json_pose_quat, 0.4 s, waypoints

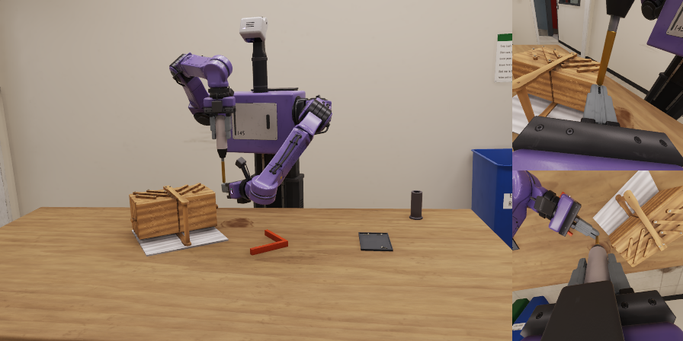R 508 49 1112, 0 0 -100, 26 -97 0, 36. L 513 59 936, -50 -85 -15, -87 50 0, 2. Base. Camera 1859 765 1324, -89 -39 -21, -40 92 -4
{"right": {"position": [0.508, 0.049, 1.112], "rotation": [0.000, 0.991, 0.130, 0.001], "gripper": 0.036}, "left": {"position": [0.513, 0.059, 0.936], "rotation": [0.564, 0.380, -0.657, 0.324], "gripper": 0.002}, "base": [0.000, 0.000, 0.000]}

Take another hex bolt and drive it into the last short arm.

{"right": {"position": [0.508, 0.050, 1.105], "rotation": [0.000, 0.992, 0.130, 0.002], "gripper": 0.001}, "left": {"position": [0.513, 0.059, 0.938], "rotation": [0.566, 0.379, -0.656, 0.325], "gripper": 0.000}}
